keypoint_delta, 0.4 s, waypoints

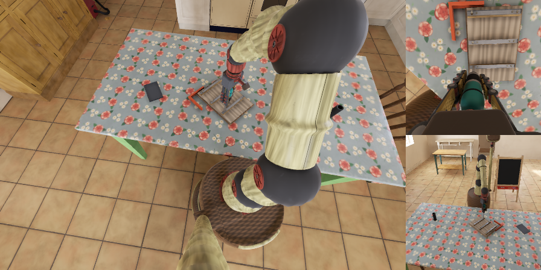R 133 696 524, -1 100 0, 74 0 68, 34. Base. Camera 1623, 0 91 41, 100 0 0

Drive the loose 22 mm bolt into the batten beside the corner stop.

R495462502528500522476499479 B500500500
